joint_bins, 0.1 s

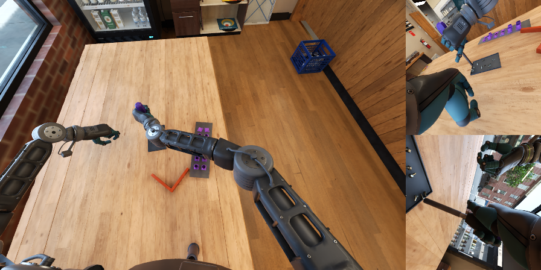R joints 67 -18 -100 55 -16 -34 18, 590 322 148, 96 7 -29, -7 100 1, 0, tips 65 96 79, 21 29 72, 5 27 64, -11 31 65. L joints -25 62 19 101 93 -62 -52, 421 479 72, 0 0 -100, -71 71 0, 3, tips 18 -34 107, 18 -60 108, 6 -43 74, -10 -40 66. Torso joints 325. Base. Head 7 66. Camera 219 7 706, 41 5 -91, 12 -99 0

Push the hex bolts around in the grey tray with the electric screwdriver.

123 128 133 127 124 129 124 0 128 128 128 128 128 128 128 128 128 128 128 128 128 128 128 128 128 128 128 7 128 128 128 128 128 128 128 128 128 128 128 128 129 128 128 128 128 128
